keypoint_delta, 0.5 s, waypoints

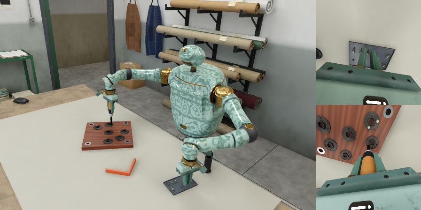R -292 717 1457, -1 100 -1, -66 0 75, 31. L 176 828 906, 0 100 0, -88 0 -47, 13. Base. Camera 863, 2 42 91, 100 -4 0

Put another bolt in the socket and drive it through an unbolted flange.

R499504502482500520523501474 L500503498498501502498501502 B500500499
